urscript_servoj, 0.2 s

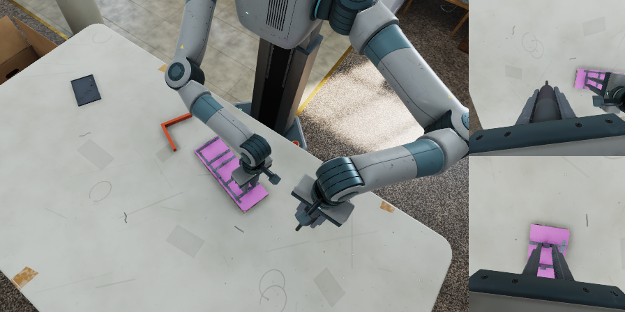R joints 61 -16 -82 67 -122 93 6, 512 243 56, 0 0 -100, 97 -26 0, 27. L joints 78 66 -72 102 -93 98 -145, 567 456 260, 0 0 -100, 0 -100 0, 37. Torso joints 750. Base. Camera 890 427 1056, -39 -26 -88, -60 80 3
servoj([1.0675, -0.2837, -1.4291, 1.1702, -2.1264, 1.6258, 0.0999]) # right
rq_move(202) # right
servoj([1.3677, 1.1513, -1.2504, 1.7801, -1.6228, 1.7188, -2.5330]) # left
rq_move(181) # left
set_torso([0.750])
set_base([0.000, 0.000, 0.0000])

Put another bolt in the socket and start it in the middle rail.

servoj([1.0551, -0.2851, -1.4394, 1.1567, -2.1352, 1.6086, 0.0938]) # right
servoj([1.3696, 1.1514, -1.2493, 1.7809, -1.6217, 1.7213, -2.5322]) # left
rq_move(254) # left
set_base([0.000, 0.000, -0.0001])
